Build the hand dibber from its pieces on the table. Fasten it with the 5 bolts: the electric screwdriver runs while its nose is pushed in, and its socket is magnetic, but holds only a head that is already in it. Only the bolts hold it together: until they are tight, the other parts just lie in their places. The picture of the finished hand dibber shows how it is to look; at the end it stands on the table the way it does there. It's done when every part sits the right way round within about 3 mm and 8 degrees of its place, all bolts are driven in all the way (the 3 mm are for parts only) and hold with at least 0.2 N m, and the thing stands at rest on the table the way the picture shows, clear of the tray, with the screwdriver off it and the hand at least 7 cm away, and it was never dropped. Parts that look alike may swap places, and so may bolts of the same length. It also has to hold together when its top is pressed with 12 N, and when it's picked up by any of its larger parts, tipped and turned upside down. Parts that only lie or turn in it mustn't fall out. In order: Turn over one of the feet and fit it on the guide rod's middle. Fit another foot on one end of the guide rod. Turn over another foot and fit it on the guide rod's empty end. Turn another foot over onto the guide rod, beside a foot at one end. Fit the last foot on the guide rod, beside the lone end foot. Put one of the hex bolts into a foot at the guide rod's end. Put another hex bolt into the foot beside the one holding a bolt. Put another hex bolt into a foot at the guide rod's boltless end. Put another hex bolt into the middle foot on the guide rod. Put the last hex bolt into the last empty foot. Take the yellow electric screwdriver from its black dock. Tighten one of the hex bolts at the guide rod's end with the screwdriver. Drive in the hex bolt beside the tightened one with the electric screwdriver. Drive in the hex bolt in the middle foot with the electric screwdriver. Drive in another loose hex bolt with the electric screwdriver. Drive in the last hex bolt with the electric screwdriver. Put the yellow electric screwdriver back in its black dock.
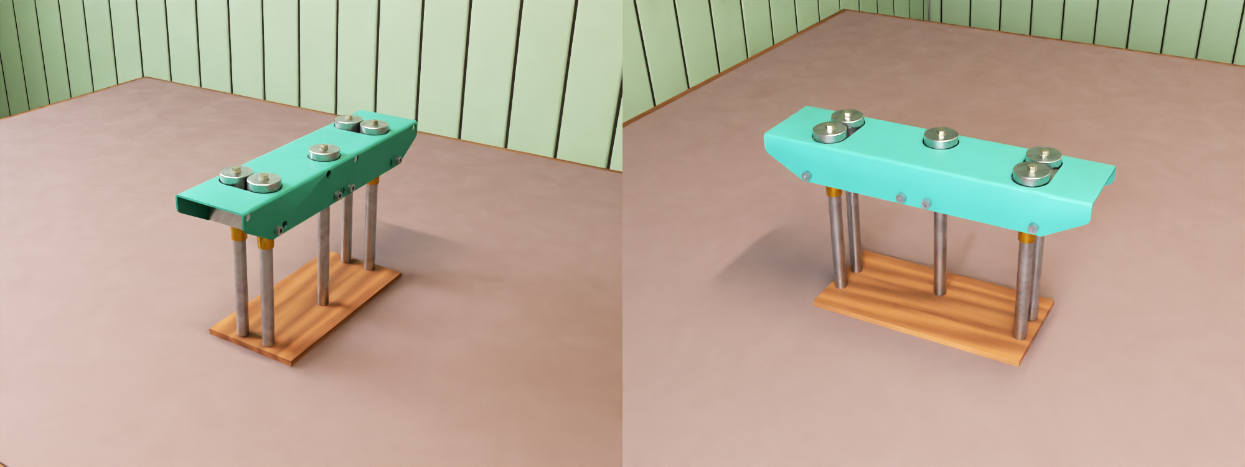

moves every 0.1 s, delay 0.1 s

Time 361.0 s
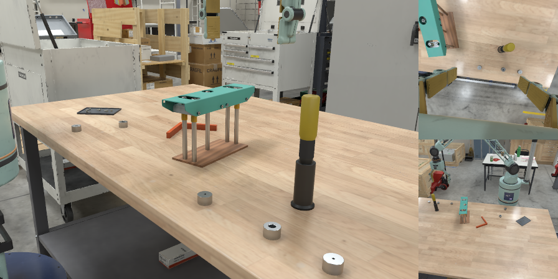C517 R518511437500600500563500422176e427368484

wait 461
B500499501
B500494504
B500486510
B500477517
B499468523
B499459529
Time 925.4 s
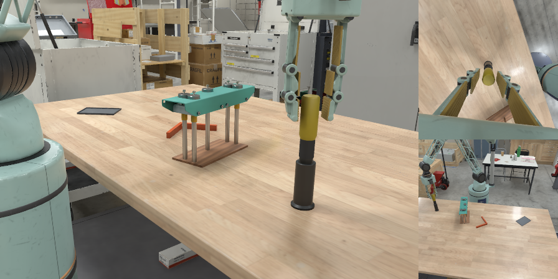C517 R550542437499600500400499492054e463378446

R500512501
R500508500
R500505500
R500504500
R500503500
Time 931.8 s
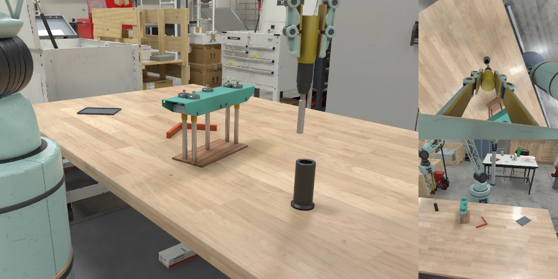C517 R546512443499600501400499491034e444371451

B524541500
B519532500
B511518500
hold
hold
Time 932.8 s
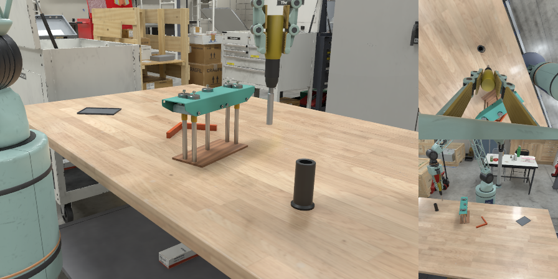C517 R534512457500600500400500492034e431371467

hold
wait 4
R498496502
R494490506
R486483513
R477478522
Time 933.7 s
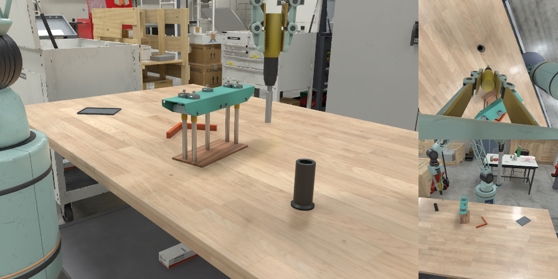C517 R533510458500600500400500492034e429370468

R469476529
R465477534
R463480536
R462482536
R462484536
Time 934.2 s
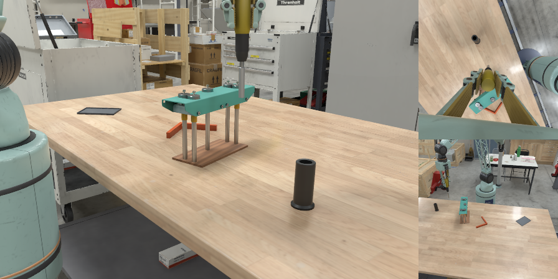C517 R517500474501600499400501492034e409365473

R461486537
R463490535
R467496531
R474501525
R482505518
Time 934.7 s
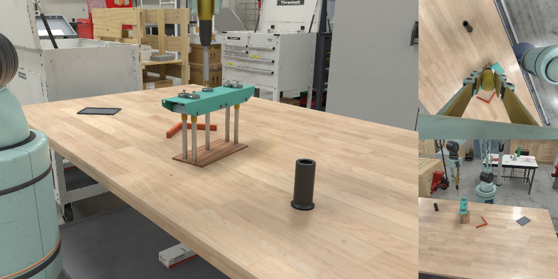C517 R498494492502600498400501492034e390362475

R490507511
R495508505
R498506502
R499504501
R499503501
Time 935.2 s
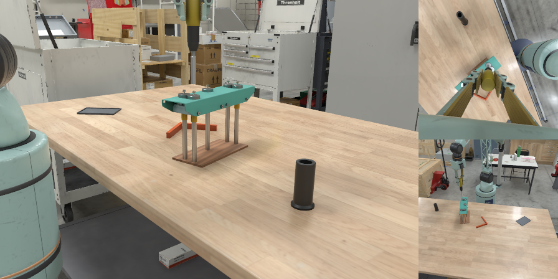C517 R493497498500600500400500491034e389362475

hold
R500501500
hold
hold
hold
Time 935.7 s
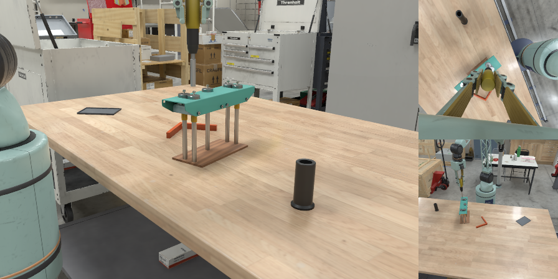C517 R493499498500600500400500491034e389362475

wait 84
R501501500
R502502500
R501503500
R500503500
R500503499
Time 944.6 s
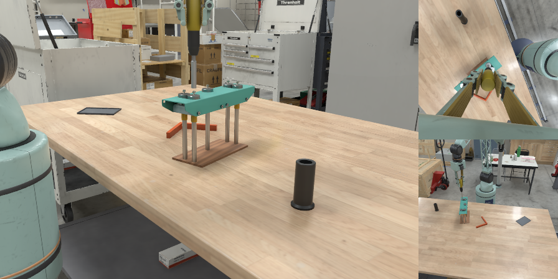C517 R493500498499600500400499491034e390362476

R500502499
R500502500
R500503501
R500503501
R500504501
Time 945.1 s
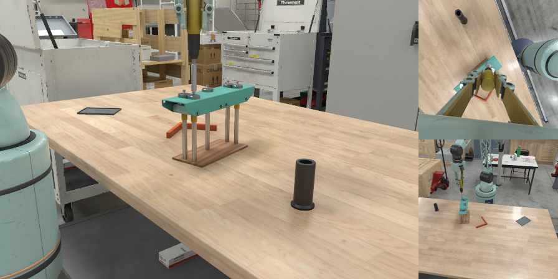C517 R493502498500600500400500492034e391362476

R500505500
R500503499
R500504500
R500504500
R500504500
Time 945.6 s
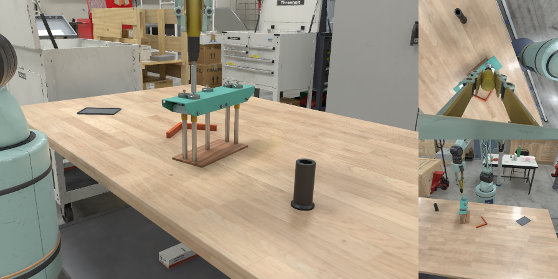C517 R493503498499600500400499492034e392362476

hold
hold
hold
R500503500
hold
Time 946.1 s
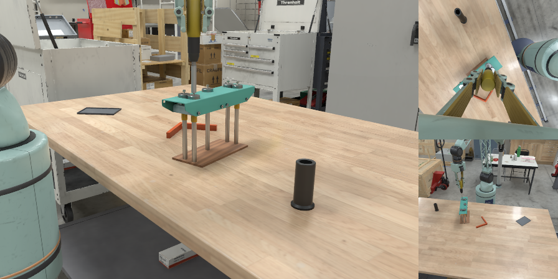C517 R493503498499600500400499491034e392362476

hold
R500503500
hold
hold
R500503500
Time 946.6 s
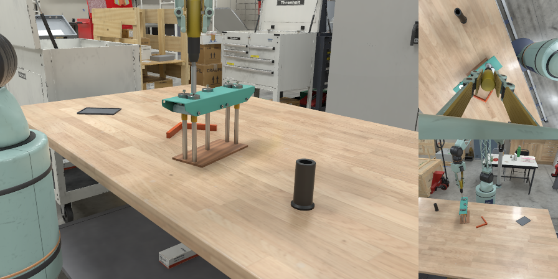C517 R493504498499600500400499491034e393362476

hold
R500504500
hold
hold
hold
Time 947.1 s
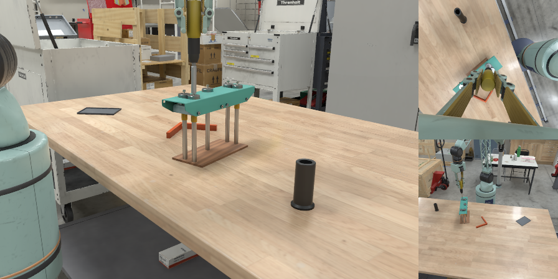C517 R493504498499600500400499491034e393362476

hold
hold
hold
hold
R500503500
